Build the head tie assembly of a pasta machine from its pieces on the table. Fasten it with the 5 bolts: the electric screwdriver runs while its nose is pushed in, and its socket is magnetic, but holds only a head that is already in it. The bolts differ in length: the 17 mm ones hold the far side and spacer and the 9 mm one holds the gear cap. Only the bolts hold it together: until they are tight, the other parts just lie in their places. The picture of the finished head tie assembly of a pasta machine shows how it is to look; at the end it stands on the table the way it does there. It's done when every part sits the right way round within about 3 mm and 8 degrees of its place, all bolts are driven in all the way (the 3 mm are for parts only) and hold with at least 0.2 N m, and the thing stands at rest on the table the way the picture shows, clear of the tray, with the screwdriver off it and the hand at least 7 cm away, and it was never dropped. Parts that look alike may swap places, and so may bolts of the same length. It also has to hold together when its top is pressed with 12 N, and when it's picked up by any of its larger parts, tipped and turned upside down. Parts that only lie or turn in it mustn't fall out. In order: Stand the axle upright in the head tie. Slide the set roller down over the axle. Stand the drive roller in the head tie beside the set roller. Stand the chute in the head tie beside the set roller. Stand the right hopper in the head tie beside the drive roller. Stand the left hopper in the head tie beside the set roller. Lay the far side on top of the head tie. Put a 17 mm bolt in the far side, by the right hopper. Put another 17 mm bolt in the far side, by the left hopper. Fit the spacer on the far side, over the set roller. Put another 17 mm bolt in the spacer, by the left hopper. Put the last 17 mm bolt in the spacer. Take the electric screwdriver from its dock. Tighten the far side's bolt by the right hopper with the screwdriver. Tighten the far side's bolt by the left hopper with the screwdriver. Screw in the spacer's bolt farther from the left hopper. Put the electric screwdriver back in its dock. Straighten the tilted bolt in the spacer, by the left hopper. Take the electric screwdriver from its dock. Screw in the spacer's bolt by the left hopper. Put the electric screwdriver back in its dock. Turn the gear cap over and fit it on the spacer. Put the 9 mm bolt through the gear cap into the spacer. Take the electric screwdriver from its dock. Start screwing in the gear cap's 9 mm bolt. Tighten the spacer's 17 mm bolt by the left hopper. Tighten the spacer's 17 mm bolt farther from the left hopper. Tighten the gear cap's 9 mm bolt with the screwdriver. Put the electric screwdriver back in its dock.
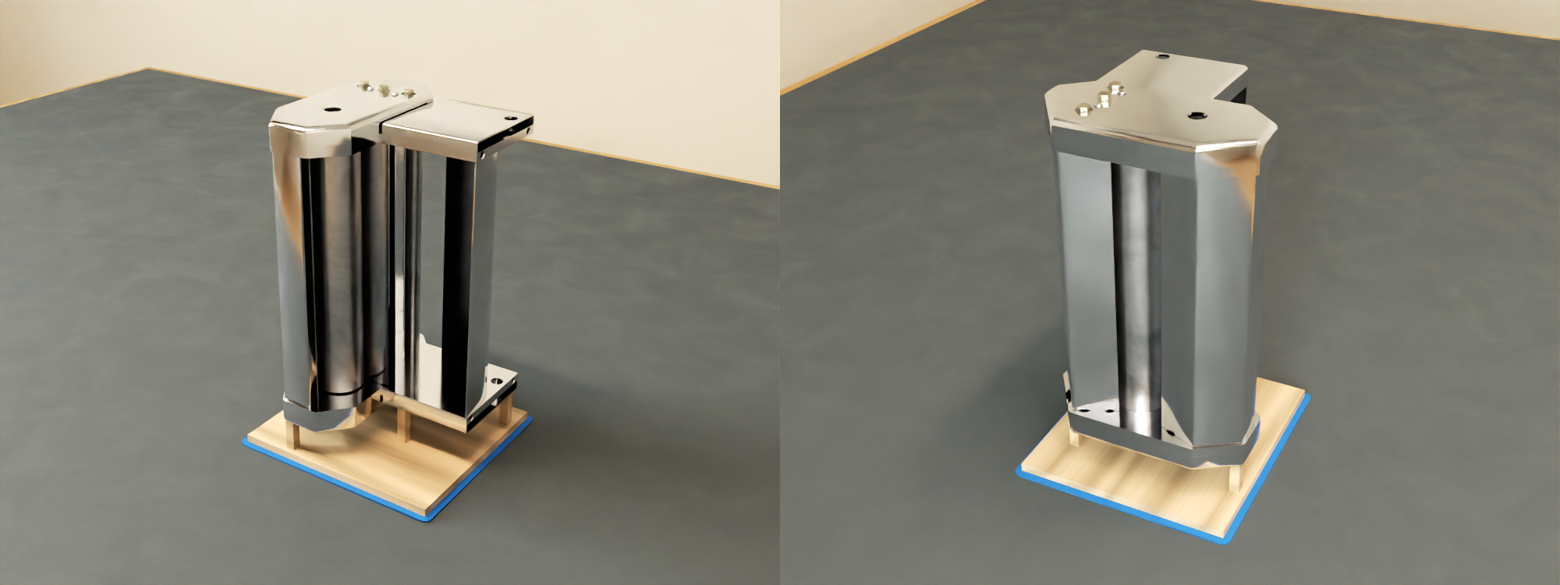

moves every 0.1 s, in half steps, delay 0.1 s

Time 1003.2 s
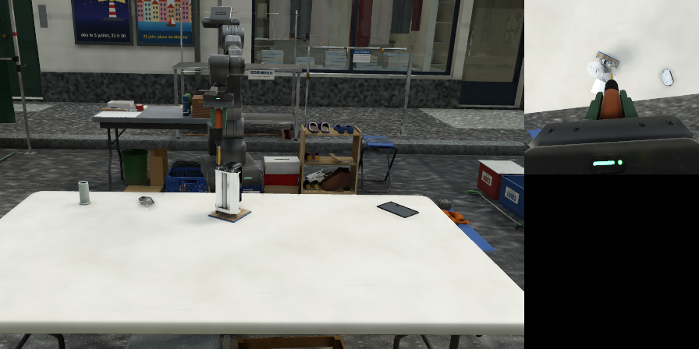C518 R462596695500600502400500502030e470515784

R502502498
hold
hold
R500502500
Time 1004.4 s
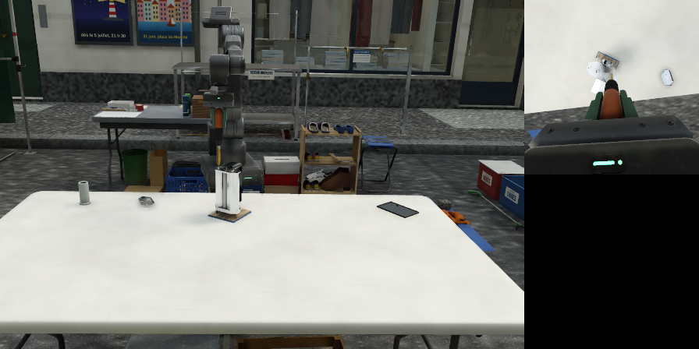C518 R462595695500600502400500502030e470515784

hold
hold
R500498500
hold
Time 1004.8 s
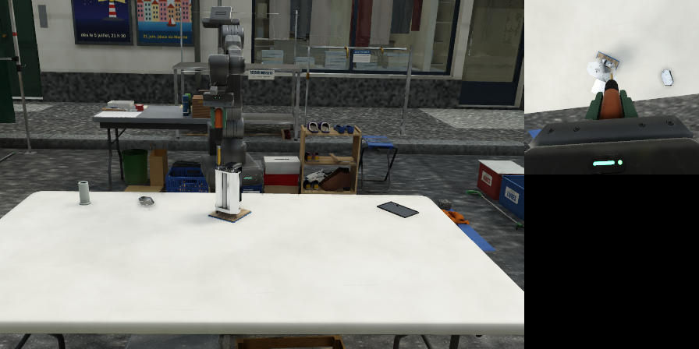C518 R462595695500600502400500502030e470515784

hold
hold
hold
hold
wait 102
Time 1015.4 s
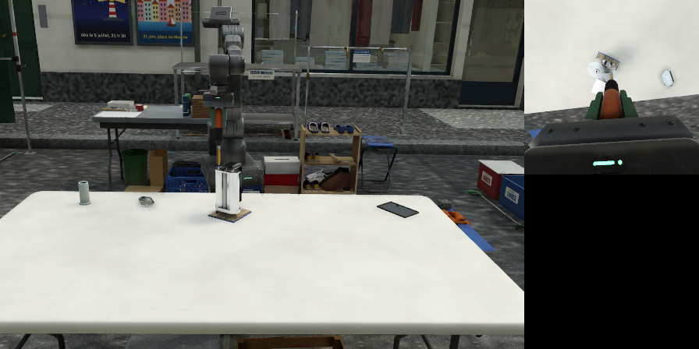C518 R462595695500600502400500502030e470515784

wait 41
R500494502
R500490502
hold
hold
hold
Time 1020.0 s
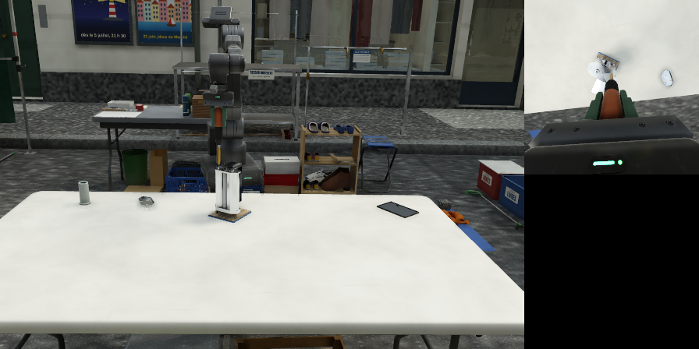C518 R462594695500600501400500502030e470515784

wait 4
R502496502
R502494502
hold
hold
hold
